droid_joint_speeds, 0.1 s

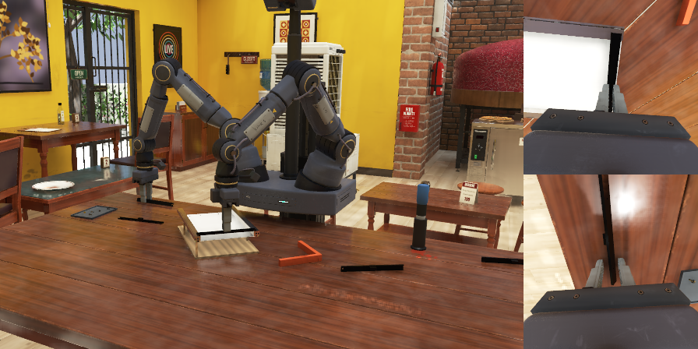R joints 56 30 -26 110 21 24 -6, 146 -560 17, 0 1 -100, 100 1 0, 26. L joints -22 56 -2 85 -23 49 -9, 508 21 87, 0 0 -100, 72 70 0, 7. Torso joints 506. Base. Camera 1742 725 535, -88 -42 -20, -44 90 2

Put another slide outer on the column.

[0.00, 0.02, 0.01, 0.00, 0.01, -0.02, 0.00, 0.76, 0.00, 0.00, 0.00, 0.00, 0.00, 0.00, 0.00, 1.00, -0.001, 0.000, 0.000, 0.00]
